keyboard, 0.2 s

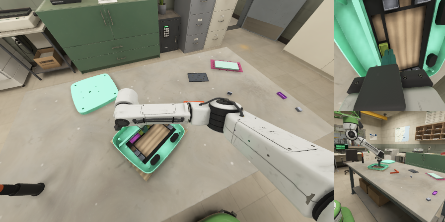R -117 555 254, 15 99 -8, 75 -17 -65, 0. Base. Head -20 56. Camera 1350, 0 83 56, 100 0 0

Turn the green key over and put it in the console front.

> a1
